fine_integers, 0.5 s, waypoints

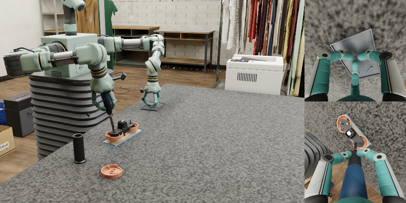R 461 -346 169, 1 33 -94, 13 -93 -33, 22, tips 0 -19 145, 17 3 145, -12 17 145. L 437 166 10, 0 0 -100, -98 -21 0, 13, tips 0 15 133, 13 -7 132, -12 -7 133. Base. Camera 1107 -1359 555, -39 87 -30, 92 40 0
46092,-34565,16929,-27962,-1831,-423,2173,0,-1861,14514,1694,277,14468,-1244,1668,14456,43699,16601,986,24377,-19796,-5,1330,0,1461,13267,1289,-739,13237,-1243,-742,13257,0,0,0

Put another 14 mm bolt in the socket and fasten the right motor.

46085,-34560,17020,-27967,-1832,-434,705,0,492,13167,-1399,-730,12456,1253,-759,12432,43720,16708,227,24381,-19788,9,1340,0,1470,13271,1297,-751,13231,-1274,-716,13211,0,16,2
